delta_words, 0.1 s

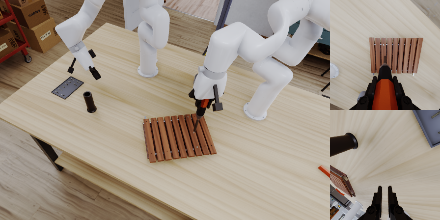R -307 798 860, 47 85 -25, -32 42 85, 12. L 191 599 527, 0 100 0, -98 0 -18, 31. Camera 887, 6 78 62, 100 -8 0

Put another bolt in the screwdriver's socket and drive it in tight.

R left 42 up 1 near 4 tipaway 12 cw 18 tipleft 2 open 1 L right 35 near 31 ccw 2 close 31
